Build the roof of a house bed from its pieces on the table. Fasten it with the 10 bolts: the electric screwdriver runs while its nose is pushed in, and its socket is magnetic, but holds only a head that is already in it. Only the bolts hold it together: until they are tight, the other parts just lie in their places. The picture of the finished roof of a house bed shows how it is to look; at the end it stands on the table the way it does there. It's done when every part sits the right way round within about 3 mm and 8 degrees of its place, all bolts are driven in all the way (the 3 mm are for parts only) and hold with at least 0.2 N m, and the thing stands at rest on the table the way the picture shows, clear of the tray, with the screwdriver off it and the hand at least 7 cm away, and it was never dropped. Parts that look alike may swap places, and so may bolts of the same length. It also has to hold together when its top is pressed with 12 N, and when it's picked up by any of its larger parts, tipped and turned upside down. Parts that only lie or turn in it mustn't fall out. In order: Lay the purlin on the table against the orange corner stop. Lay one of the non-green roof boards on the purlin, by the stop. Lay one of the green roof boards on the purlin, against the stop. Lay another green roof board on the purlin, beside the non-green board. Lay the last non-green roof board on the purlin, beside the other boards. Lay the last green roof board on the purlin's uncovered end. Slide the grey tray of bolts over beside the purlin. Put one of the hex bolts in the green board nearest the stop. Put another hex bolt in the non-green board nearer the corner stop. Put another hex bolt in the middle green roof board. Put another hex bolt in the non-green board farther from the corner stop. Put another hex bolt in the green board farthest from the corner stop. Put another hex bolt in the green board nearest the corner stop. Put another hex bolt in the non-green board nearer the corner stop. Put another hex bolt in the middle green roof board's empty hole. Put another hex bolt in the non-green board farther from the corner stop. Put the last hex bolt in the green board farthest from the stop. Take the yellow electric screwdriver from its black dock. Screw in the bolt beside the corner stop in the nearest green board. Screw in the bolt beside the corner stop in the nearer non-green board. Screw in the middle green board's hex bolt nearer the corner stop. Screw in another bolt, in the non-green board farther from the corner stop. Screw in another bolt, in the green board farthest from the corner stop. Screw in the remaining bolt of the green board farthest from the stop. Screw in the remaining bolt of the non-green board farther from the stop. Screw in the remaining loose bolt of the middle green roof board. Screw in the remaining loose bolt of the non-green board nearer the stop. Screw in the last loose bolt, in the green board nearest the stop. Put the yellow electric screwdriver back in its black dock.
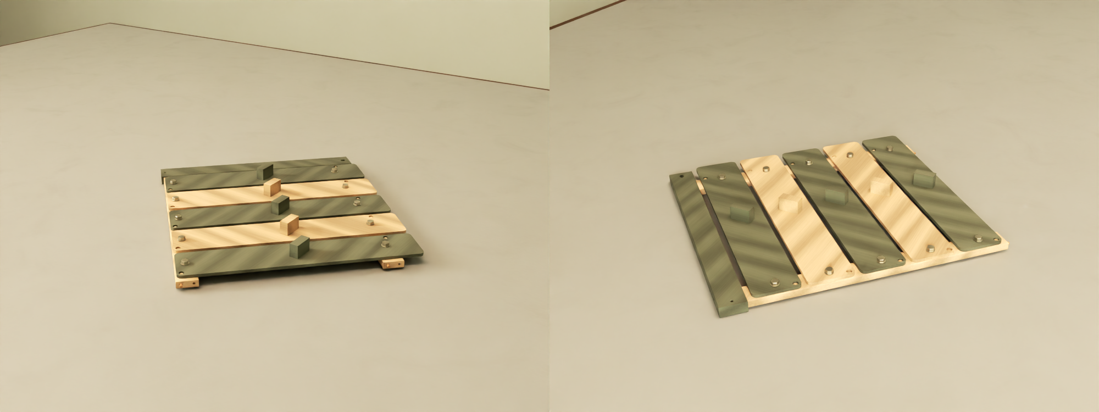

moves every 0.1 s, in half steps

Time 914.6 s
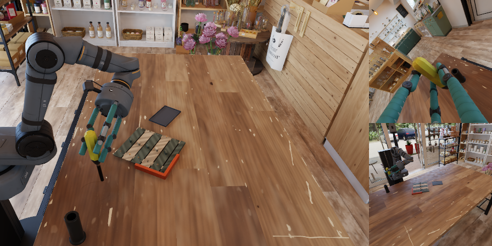C537 R450631388486538409401498514045e411582431

R557524578507466496500
R557526578504466495500
R560528581503466496500
R560530581501466497500
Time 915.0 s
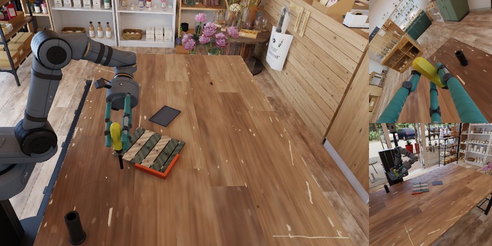C537 R463636406511541409401501489045e412584440

R559530579496466497500
R558530580494464497500
R555530579493466495500
R553530580490468494500
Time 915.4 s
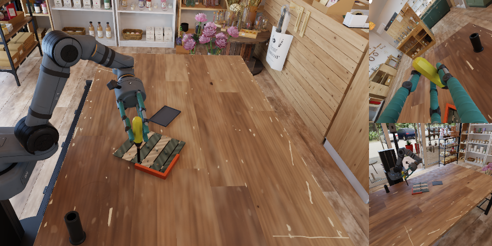C537 R476643423534536413407502464045e415588451

R555530579488470495500
R553530571488472495500
R541530555491478496500
R530532538494484497500
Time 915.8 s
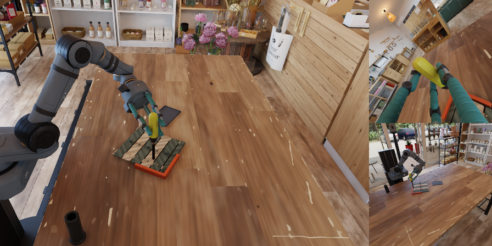C537 R487650439552526419416502446045e418595463

R517530523496492497500
R508526511497496499500
R502518504
R498512501
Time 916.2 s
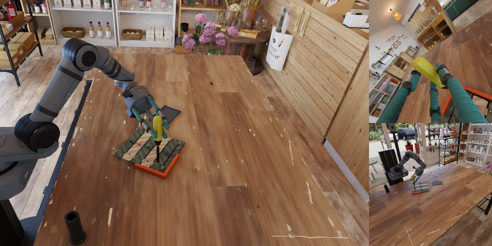C537 R489656442556523420418501443045e421599467

R500508500
hold
R500502500
hold
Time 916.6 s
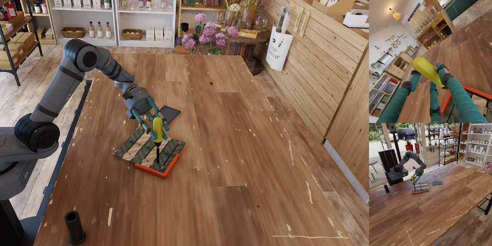C537 R489657442556524420418501443045e421599467

R500500500
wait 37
R500500500
hold
hold
hold
hold
hold
hold
hold
R497502499
